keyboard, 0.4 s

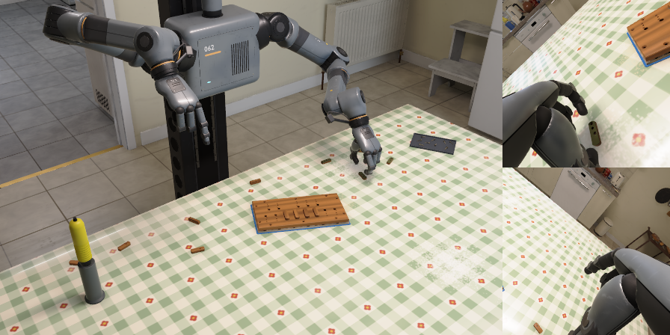R -158 604 1087, 0 100 0, 58 0 -81, 71, tips 17 -13 122, 29 105 124, 6 44 75, -13 40 67. L 341 923 1398, -1 100 0, -47 0 88, 30, tips 17 -15 108, 27 -78 109, 6 -44 74, -13 -40 66. Base. Camera 950, -1 55 84, 100 2 0

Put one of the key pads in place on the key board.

L> d2 f5 s2
